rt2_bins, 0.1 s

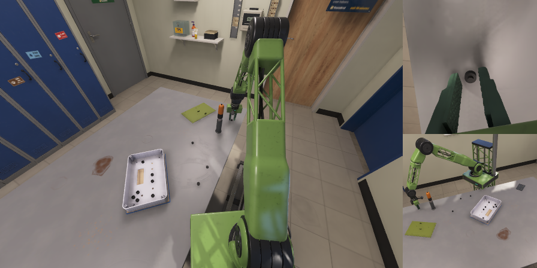R 872 -121 10, 0 0 -100, 15 99 0, 25. Base. Head -4 46. Camera 20 189 745, 69 -5 -72, -7 -100 0

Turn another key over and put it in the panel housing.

0 128 128 126 128 128 128 193 128 128 128 128 128
